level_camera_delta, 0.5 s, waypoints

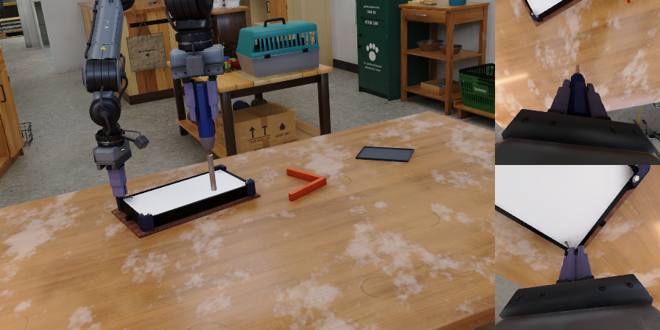R -367 522 1310, -1 100 0, -21 -1 -98, 5. L -109 277 1058, 0 100 -1, 100 0 -4, 30. Base. Camera 583, -3 35 94, 100 10 0

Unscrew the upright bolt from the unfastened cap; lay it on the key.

R500500500500499500515 L500499500500500500470
